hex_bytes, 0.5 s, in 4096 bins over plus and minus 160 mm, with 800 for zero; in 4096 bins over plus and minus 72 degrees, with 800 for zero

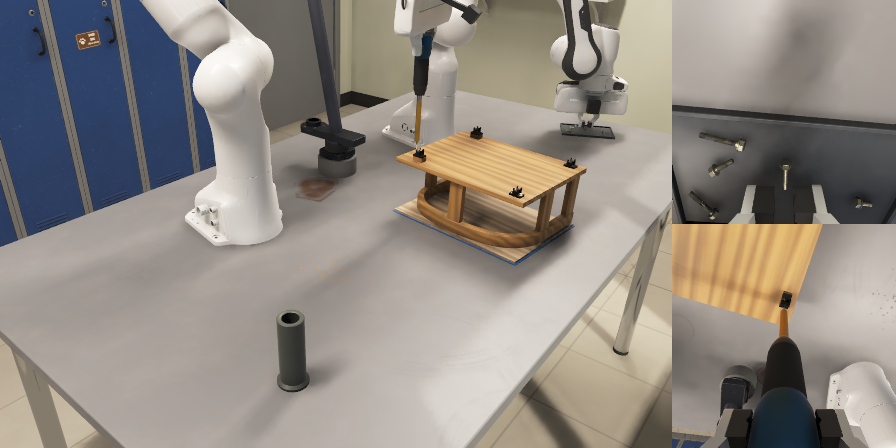R 169 252 1194, 1 100 -1, -50 0 -87, 34. L 754 594 1739, 0 100 0, 99 0 -16, 10. Camera 620, 0 47 88, 100 0 0

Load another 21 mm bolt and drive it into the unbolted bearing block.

8027FE842800800800FF28037FF87D800800800DF0
